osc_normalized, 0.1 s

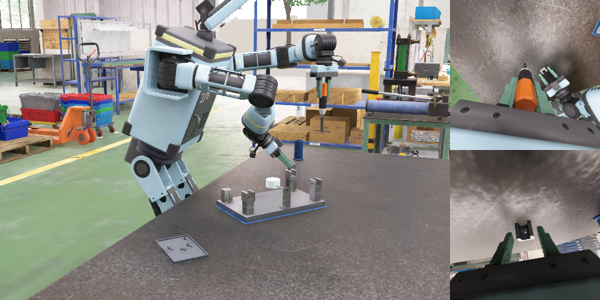R 437 63 30, 70 16 -70, -22 97 0, 47. L 562 119 316, 1 -1 -100, -69 -73 0, 30. Base. Camera 733 -1974 558, -26 94 -22, 96 27 0

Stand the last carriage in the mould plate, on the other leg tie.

[0.013, 0.003, -0.013, 0.000, 0.000, 0.000, 0.15, 0.000, 0.000, 0.000, 0.000, 0.000, 0.000, 1.00, 0.000, 0.000, 0.000]
